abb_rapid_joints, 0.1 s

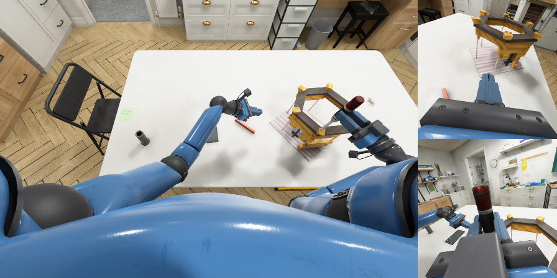R joints 67 10 105 94 -97 -65, 428 -471 338, 86 51 1, 51 -86 0, 29. L joints -30 25 69 53 -57 116, 556 -234 161, 16 -87 -46, -98 -18 0, 2. Torso joints 681. Base. Head 0 64. Camera 91 1 826, 44 0 -90, 0 -100 0
T_ROB_R: MoveAbsJ [66.8,10.0,105.1,94.1,-96.7,-64.6], vmax, fine, tool0;
T_ROB_R: g_MoveTo 29.4;
T_ROB_L: MoveAbsJ [-30.1,25.5,69.2,53.4,-57.2,116.0], vmax, fine, tool0;
T_ROB_L: g_MoveTo 1.8;
Set_torso [681.2];
Set_base [0.0,0.0,0.0];
Set_head [0.1,64.1];

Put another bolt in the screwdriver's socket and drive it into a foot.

T_ROB_R: MoveAbsJ [66.8,10.0,104.6,93.5,-96.8,-65.0], vmax, fine, tool0;
T_ROB_R: g_MoveTo 0.0;
T_ROB_L: MoveAbsJ [-33.0,27.1,63.0,70.3,-48.0,103.3], vmax, fine, tool0;
T_ROB_L: g_MoveTo 0.0;
Set_base [0.0,0.1,0.0];
Set_head [0.2,64.1];
